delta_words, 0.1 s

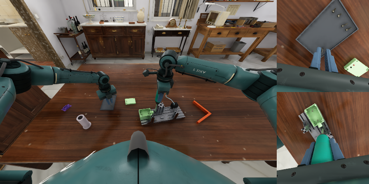R 114 372 337, -1 100 0, 9 0 100, 36. L -202 513 412, -1 100 0, 82 1 57, 12. Base. Head 0 45. Camera 557, 0 71 71, 100 0 0

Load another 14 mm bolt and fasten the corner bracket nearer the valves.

R close 36 L right 0
